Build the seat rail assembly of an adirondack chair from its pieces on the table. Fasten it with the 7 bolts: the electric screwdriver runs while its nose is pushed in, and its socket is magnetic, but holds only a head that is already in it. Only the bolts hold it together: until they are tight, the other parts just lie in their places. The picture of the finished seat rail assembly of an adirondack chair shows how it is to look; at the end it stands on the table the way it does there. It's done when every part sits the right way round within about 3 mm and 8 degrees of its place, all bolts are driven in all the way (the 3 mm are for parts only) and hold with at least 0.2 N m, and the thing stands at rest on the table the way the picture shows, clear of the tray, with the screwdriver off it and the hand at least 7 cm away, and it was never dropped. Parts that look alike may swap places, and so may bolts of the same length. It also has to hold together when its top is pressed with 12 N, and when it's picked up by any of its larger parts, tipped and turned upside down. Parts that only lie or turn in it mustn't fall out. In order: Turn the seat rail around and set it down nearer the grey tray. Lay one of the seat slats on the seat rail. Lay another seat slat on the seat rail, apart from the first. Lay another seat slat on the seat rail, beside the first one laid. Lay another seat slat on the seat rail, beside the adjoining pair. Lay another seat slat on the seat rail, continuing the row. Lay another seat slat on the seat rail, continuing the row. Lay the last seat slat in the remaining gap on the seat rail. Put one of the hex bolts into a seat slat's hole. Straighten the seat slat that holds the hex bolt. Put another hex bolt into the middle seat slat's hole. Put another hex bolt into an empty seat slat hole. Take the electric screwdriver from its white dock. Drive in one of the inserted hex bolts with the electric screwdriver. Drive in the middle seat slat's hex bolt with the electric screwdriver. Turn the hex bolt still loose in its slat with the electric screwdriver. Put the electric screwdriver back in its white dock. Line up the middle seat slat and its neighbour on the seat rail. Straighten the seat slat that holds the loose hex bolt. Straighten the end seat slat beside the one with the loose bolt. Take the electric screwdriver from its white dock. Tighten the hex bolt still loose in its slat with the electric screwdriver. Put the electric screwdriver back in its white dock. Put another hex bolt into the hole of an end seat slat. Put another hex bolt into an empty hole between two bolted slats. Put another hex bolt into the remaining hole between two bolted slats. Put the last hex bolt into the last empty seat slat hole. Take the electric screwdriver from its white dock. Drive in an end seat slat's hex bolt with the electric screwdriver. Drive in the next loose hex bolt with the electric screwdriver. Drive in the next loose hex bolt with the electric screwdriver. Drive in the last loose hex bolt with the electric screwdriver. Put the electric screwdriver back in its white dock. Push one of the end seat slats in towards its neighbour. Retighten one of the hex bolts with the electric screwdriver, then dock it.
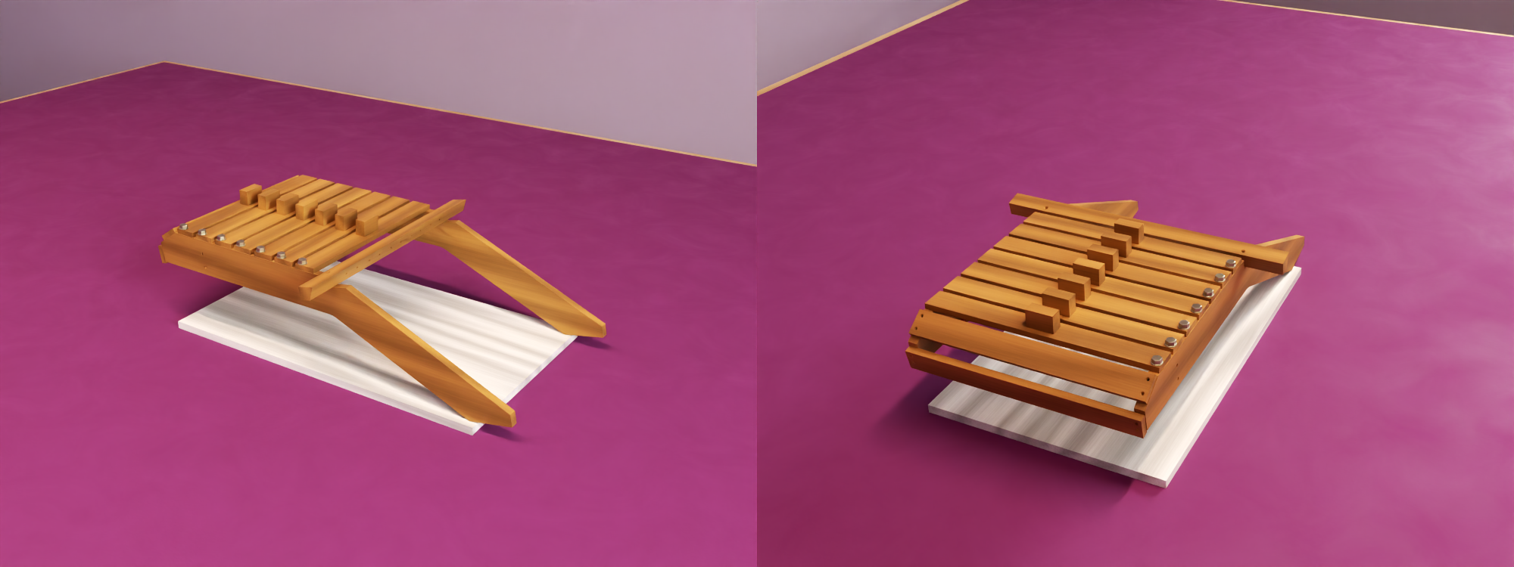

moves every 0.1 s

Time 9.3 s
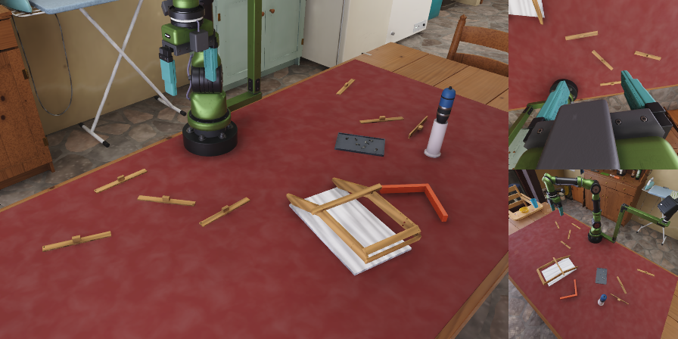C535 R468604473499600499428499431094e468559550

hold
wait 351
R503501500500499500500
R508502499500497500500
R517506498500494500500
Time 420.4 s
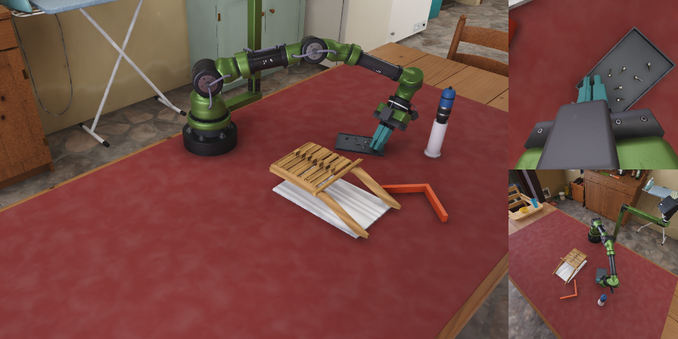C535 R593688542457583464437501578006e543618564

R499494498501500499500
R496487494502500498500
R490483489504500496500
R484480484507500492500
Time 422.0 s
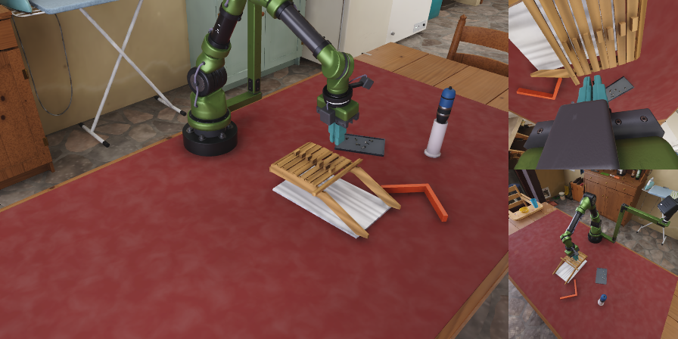C535 R554655500516596521434494575006e495566536

R468493464513499487500
R467498465513498488500
R468505466513498487500
R469515469513498487500
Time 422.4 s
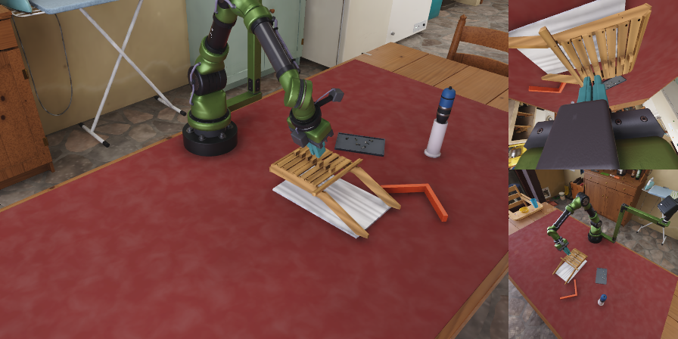C535 R540655485533586540431493572006e489568525

R471523473512498488500
R477524478511499489500
R483521482509499491500
R490517488506499494500
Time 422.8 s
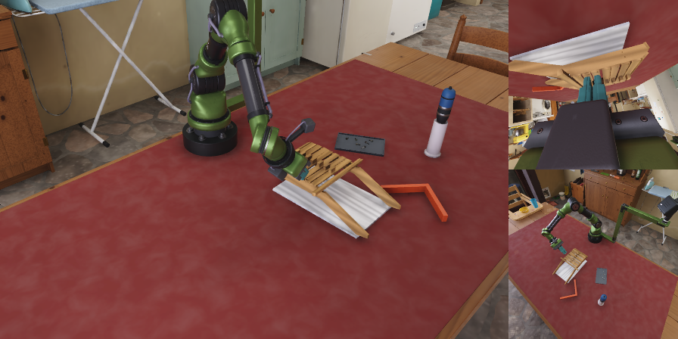C535 R531664477543574552429492570006e487578508

R495513494503499496500
R499507498501500498500
R500502499
hold
hold
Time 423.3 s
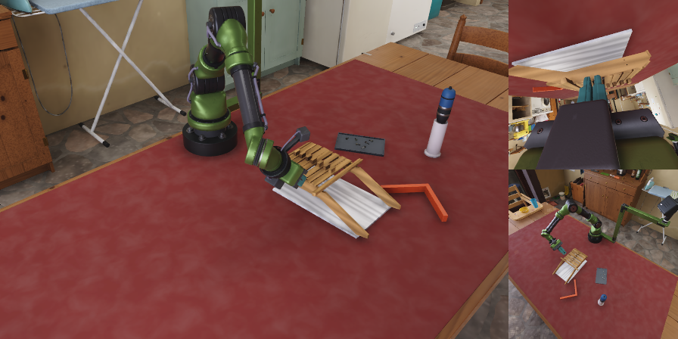C535 R530667476545571554428493569006e486581504

hold
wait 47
R501500501
R504499502499500499500
R507498504498500497500
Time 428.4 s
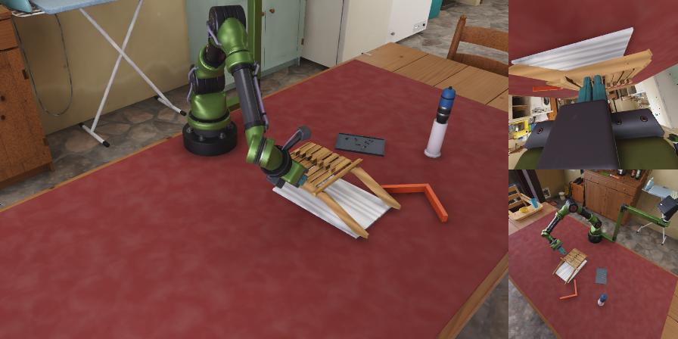C535 R531667476546571553428494570006e486581505

R507500504498500498500
R506502504
R504503503
R503502502
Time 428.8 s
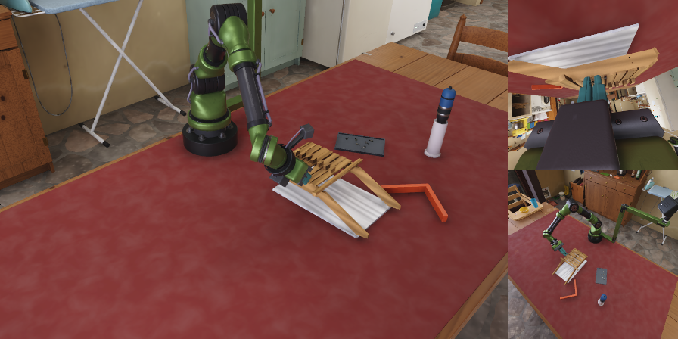C535 R533668478547571552428496570006e487580506

hold
R500501500
hold
hold
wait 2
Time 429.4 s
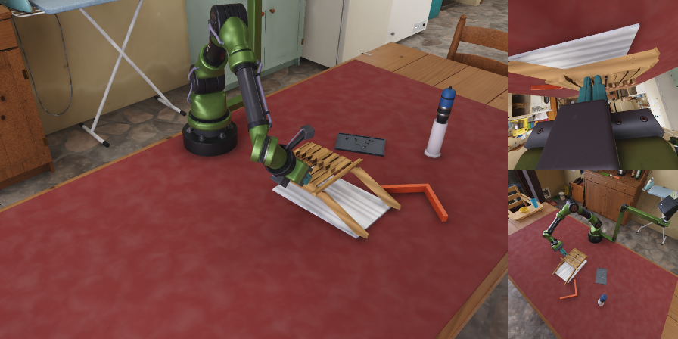C535 R534668478547571553428496570006e487580506

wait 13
R500502500
R500504500
hold
hold
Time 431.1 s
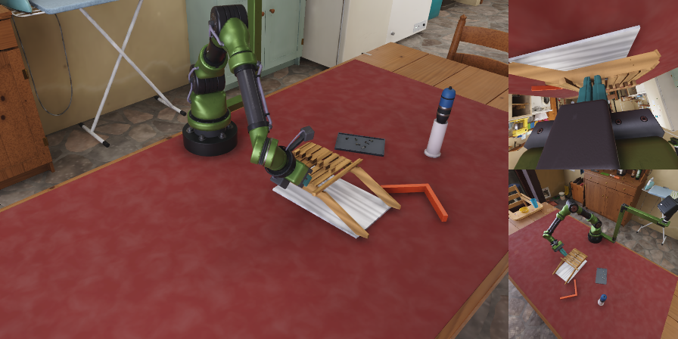C535 R534669478547571553428496570006e487580505

hold
hold
hold
hold
hold
hold
hold
hold
hold
hold
hold
hold
hold
hold
hold
hold
hold
hold
hold
hold
hold
hold
hold
hold
hold
R500500499
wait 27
R500500501
hold
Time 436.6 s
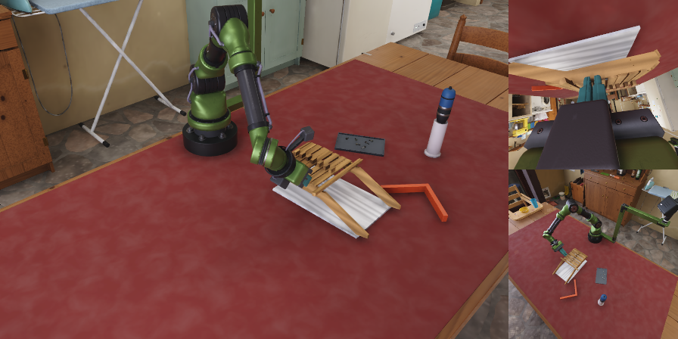C535 R534669478547571553428496570006e487580505

hold
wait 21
R500501499
hold
R499501499
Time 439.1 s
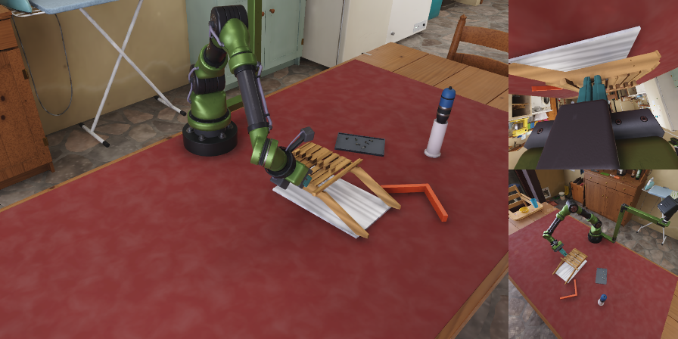C535 R534669478547571553428496570006e487581505

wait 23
R501500500
R501499500
hold
hold
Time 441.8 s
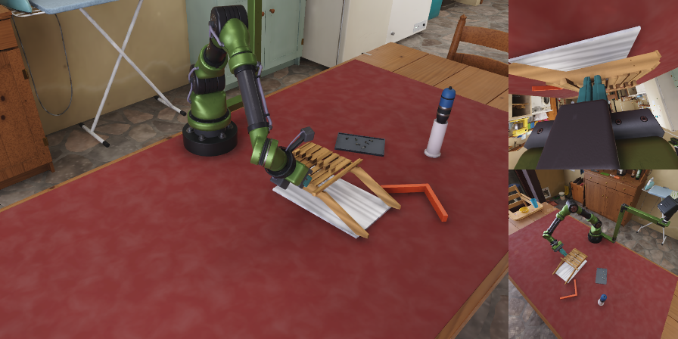C535 R534669477547571553428496570006e487581505

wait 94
R500500500500500500514
R500500500500500500504
hold
hold
R500499499
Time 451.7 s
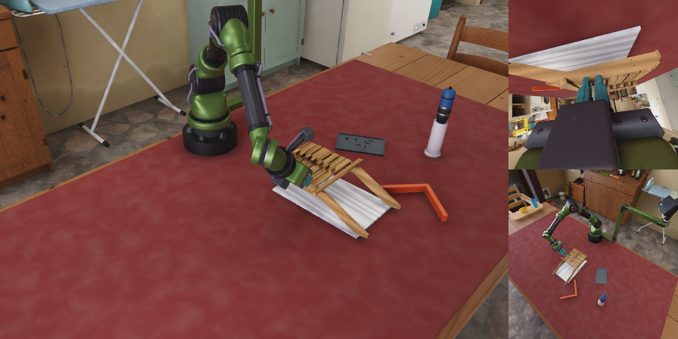C535 R534669477547571553428496570010e487581505

R499496498
R497492498
R494488499497498502500
R492486500494495504500
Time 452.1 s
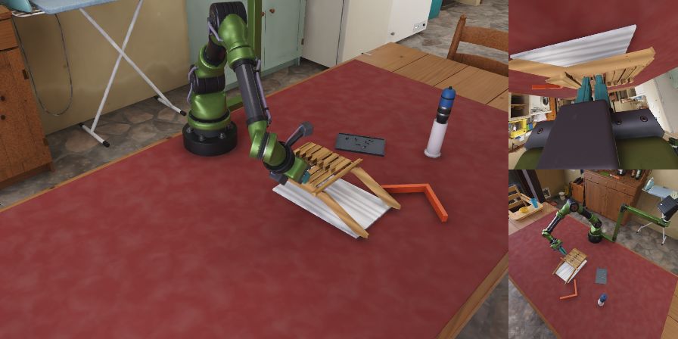C535 R532665477544574551427496568010e487579507

R492486502489490508500
R492488504483485511500
R493490505477480512500
R493491504473477512518
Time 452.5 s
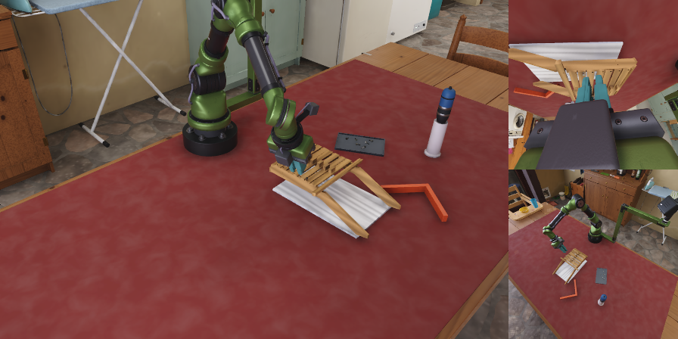C535 R529661478525588540415500553010e488572517

R495491500471476510500
R498490496470475508500
R501489494470474507500
R504488493470474506500
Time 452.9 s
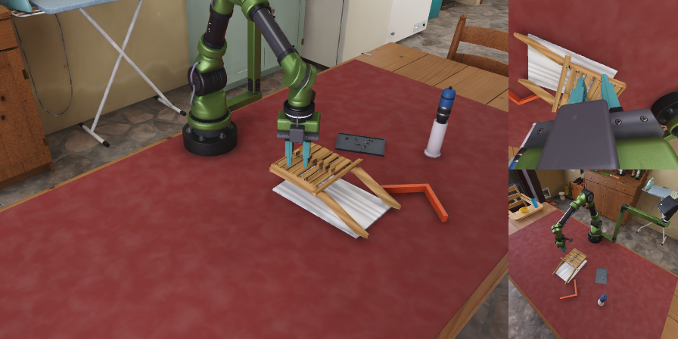C535 R528656476503600497401503512028e486564533

R509488492470474504500
R514488492470473502500
R521490495472472499500
R527492501474471496500
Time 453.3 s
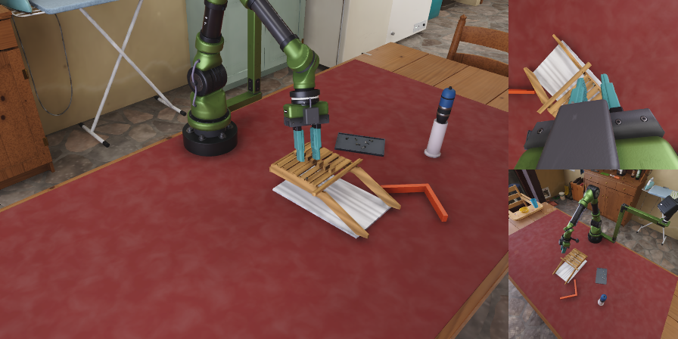C535 R535651474512590458404499472028e481561544

R531499511478471494500
R534507519483472493500
R529513524490476493500
R521516525496481494500
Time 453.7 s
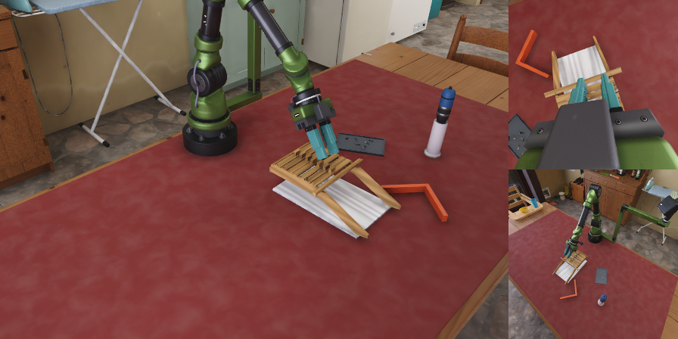C535 R548654483538577449422498438028e479560548

R514515522499486496500
R508513517500491498500
R503508510501495499500
R501504504
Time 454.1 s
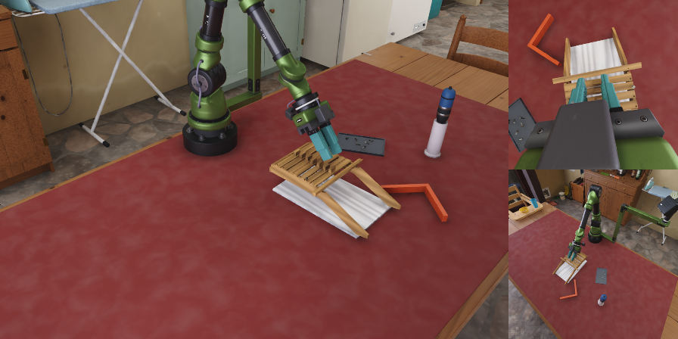C535 R551659489546577455430500429028e481560548

hold
hold
hold
hold
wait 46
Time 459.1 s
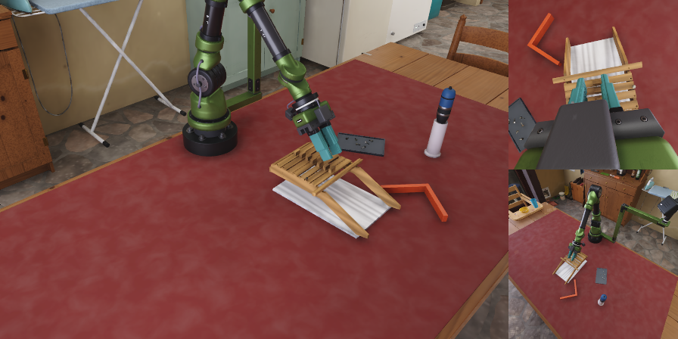C535 R551659489546577455430500429028e482560548

R499501500
R498504499
R497508499
R496512500499501500500
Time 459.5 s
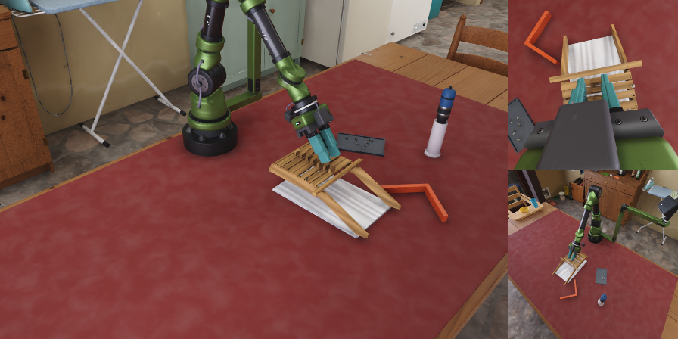C535 R550661489545577455430500429028e483560548

R497514501
R499512501
R501509501
R502506500
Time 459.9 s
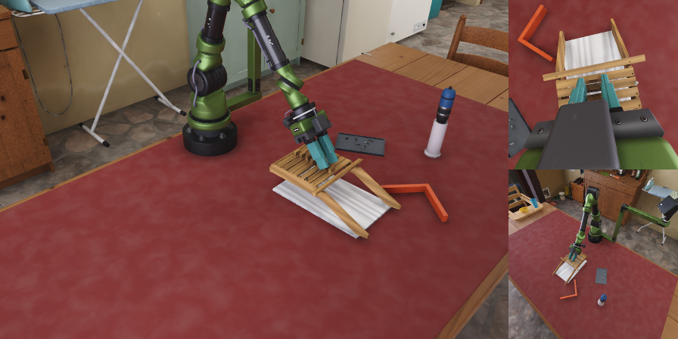C535 R550666489545577454429500430028e484561544

R501505499
hold
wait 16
R500500500500500500487
hold
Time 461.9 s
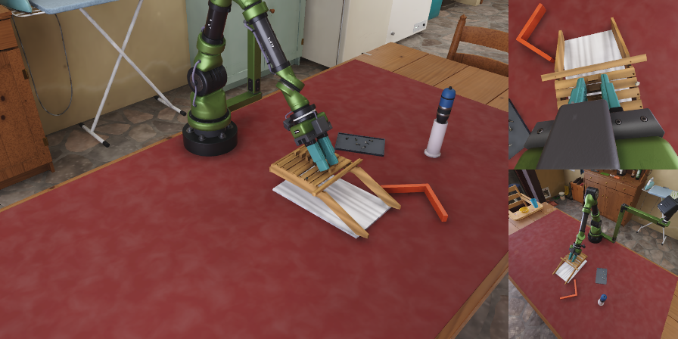C535 R550667489545577454429500430028e485562542

hold
hold
hold
R500500500500500500496
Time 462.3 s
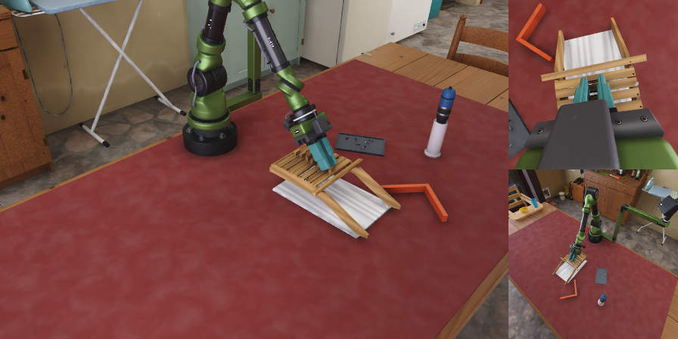C535 R550667489545577454429500430017e485562542

hold
hold
hold
hold
